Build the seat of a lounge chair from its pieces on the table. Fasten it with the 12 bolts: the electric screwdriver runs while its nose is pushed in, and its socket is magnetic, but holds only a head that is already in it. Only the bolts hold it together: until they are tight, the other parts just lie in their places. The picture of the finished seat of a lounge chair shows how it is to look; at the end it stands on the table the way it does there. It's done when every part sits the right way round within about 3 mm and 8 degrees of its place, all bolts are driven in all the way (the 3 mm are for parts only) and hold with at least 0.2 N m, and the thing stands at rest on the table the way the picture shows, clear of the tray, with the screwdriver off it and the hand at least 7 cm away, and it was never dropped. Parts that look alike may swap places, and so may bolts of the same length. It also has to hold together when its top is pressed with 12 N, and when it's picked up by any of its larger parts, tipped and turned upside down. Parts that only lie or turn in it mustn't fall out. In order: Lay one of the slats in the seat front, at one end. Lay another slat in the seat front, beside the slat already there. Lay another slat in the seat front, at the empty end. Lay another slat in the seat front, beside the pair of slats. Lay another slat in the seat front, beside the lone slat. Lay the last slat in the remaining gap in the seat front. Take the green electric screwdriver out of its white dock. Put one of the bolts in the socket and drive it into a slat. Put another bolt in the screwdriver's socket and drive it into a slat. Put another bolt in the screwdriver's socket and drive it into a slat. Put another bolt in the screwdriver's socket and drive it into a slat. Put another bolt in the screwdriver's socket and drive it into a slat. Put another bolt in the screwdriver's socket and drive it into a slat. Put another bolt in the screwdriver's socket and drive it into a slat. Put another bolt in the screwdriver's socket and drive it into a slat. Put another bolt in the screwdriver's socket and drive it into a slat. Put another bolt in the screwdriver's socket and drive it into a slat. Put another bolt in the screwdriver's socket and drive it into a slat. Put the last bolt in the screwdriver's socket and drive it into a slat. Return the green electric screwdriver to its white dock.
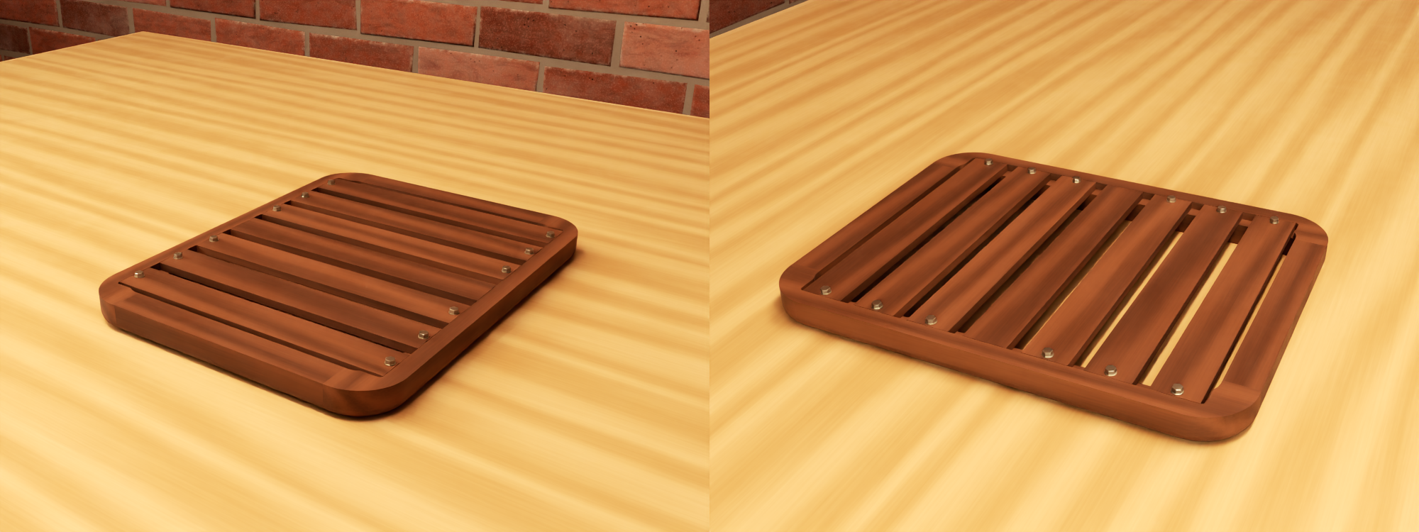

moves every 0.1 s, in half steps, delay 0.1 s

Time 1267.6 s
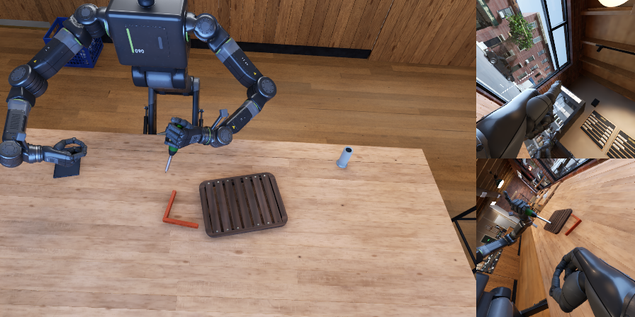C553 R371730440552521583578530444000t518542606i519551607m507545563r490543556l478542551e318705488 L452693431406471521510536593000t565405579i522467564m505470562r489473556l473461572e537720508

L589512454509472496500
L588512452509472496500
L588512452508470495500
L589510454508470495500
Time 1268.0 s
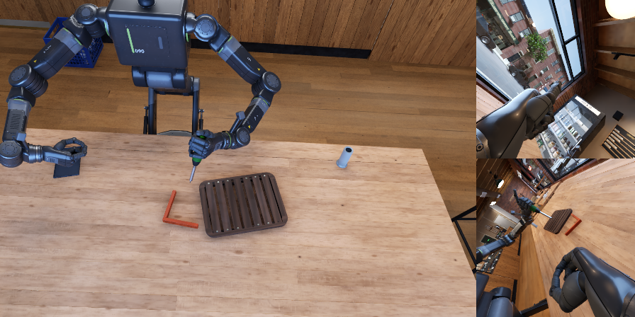C553 R371730440552521583578530444000t518542606i519551607m507545563r490543556l478542551e318705488 L468695421404473503495530595000t565405579i522467564m505470562r489473556l473461572e540719512

L589510454509470496500
L587512455509472496500
L583516455508472495500
L583518455508470495500
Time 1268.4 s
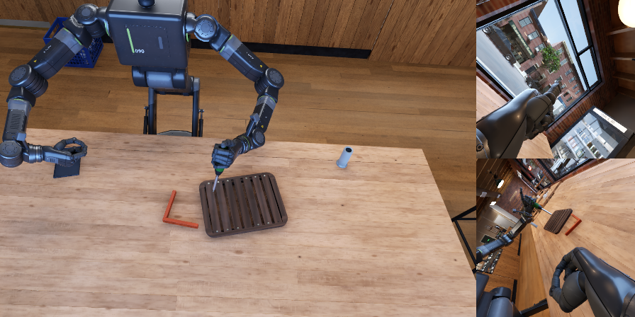C553 R372730440552521583578530444000t518542606i519551607m507545563r490543556l478542551e318705488 L487699409405477480475524594000t565405579i522467564m505470562r489473556l473461572e543716515

L585516451508470495500
L584514452509470496500
L584510452511470495500
L581512456511470495500
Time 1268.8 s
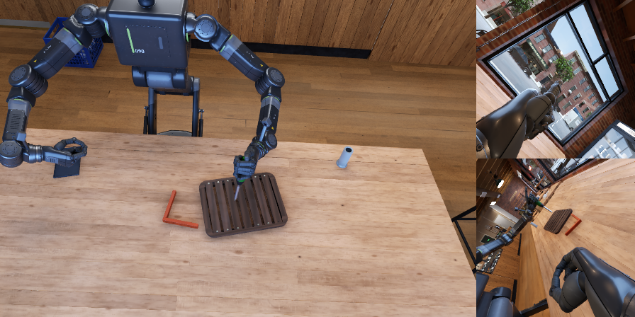C553 R372730440552521583578530444000t518542606i519551607m507545563r490543556l478542551e318705488 L502703400409480462459520589000t565405579i522467564m505470562r489473556l473461572e543716515

L584510457510470493500
L583514455508470495500
L582512451508470495500
L581516449511470495500
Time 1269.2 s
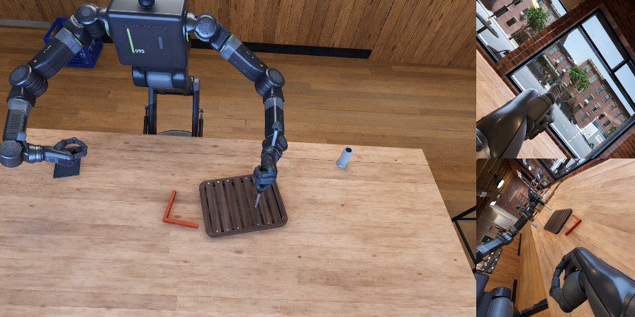C553 R372730440552521583578530444000t518542606i519551607m507545563r490543556l478542551e318705488 L521707388420487442440516579000t565405579i522467564m505470562r489473556l473461572e542714511

L581518449511472495500
L579530453511472495500
L570538461508474495500
L542540477
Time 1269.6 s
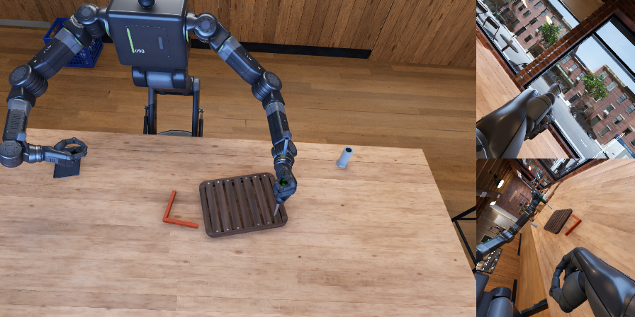C553 R372730440552521583578530444000t518542606i519551607m507545563r490543556l478542551e318705488 L538713377431493428427513568000t565405579i522467564m505470562r489473556l473461572e538713503

L514534493
L497522499502498499500
L495512503
L497504502502498499500
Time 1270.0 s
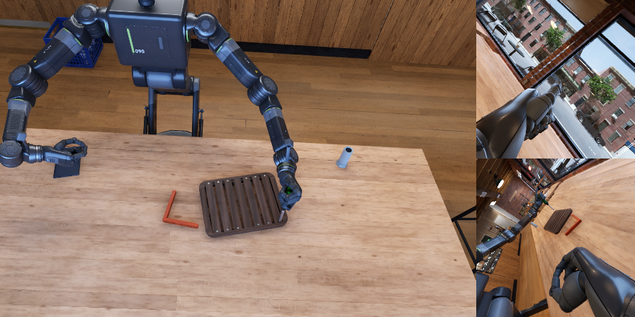C553 R372730440552521583578530444000t518542606i519551607m507545563r490543556l478542551e318705488 L540719376433494426426513566000t565405579i522467564m505470562r489473556l473461572e535715500

hold
L497498502
L497496502502500499500
hold
hold
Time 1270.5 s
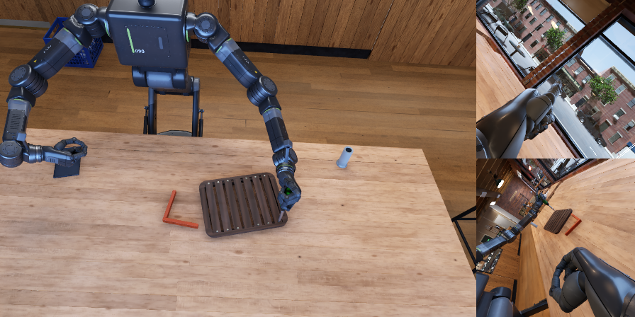C553 R372730440552521583578530444000t518542606i519551607m507545563r490543556l478542551e318705488 L540720375434495425425512565000t565405579i522467564m505470562r489473556l473461572e535715500

hold
hold
hold
hold
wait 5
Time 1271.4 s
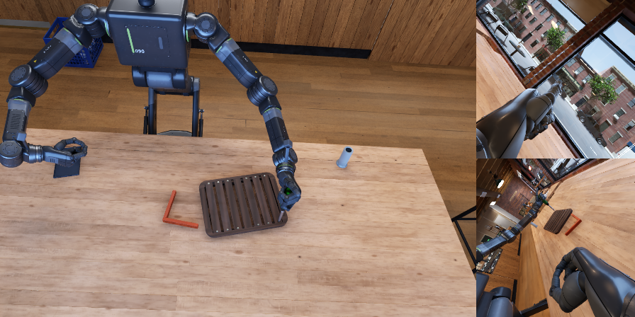C553 R372730440552521583578530444000t518542606i519551607m507545563r490543556l478542551e318705488 L540719375434495425425512565000t565405579i522467564m505470562r489473556l473461572e535715500

hold
hold
hold
hold
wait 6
